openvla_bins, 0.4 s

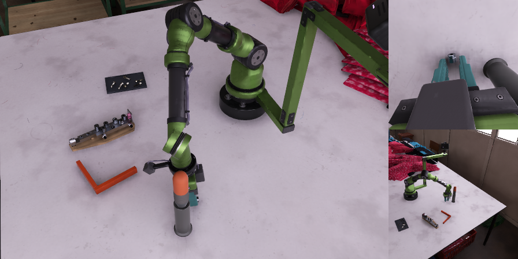R -8 183 1007, 15 69 70, 10 70 -71, 24. Camera 858, -1 -71 -70

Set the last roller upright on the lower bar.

128 131 132 128 127 127 66
